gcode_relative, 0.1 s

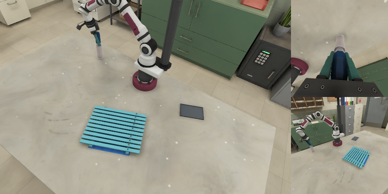R -19 -420 135, -19 17 -97, -66 -75 0, 34. Camera 809 435 902, -59 -30 -75, -54 84 9

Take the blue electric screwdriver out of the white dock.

G91 G1 X0.0 Y0.0 Z4.0 A0.0 B0.0 C0.0 S0.0
